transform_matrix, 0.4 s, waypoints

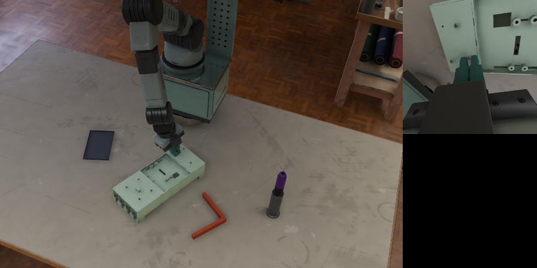R 319 77 105, -22 14 -96, 89 -36 -26, 6. Camera 1345 531 1347, -66 -23 -72, -37 93 4
matrix: 0.388 0.894 -0.224 0.319 0.920 -0.364 0.143 0.077 0.046 -0.262 -0.964 0.105; gripper: 0.006

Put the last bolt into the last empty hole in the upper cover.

matrix: -0.025 0.997 -0.079 0.300 0.985 0.038 0.171 0.136 0.173 -0.073 -0.982 0.095; gripper: 0.000
